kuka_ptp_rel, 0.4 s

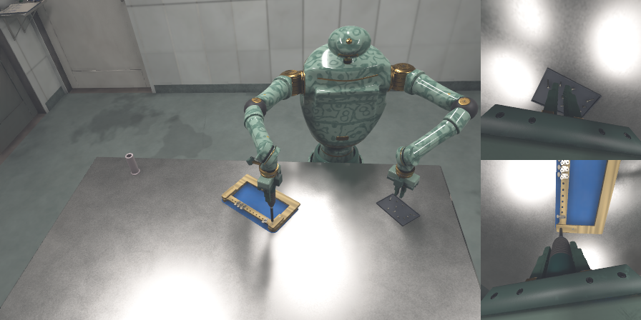R joints 114 33 -104 52 -115 111 94, 654 -333 204, 0 -1 -100, -93 38 0, 35. L joints 105 39 -111 101 -116 83 -3, 512 192 49, 0 1 -100, 65 76 1, 11. Torso joints 237. Base. Camera 1646 -253 1282, -74 -13 -66, -8 99 -11

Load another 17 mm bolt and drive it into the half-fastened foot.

R: PTP_REL {A1 -0.28, A2 -1.22, A3 -0.20, A4 -2.73, A5 0.19, A6 0.14, A7 -1.58}
R: GRIP(25.5)
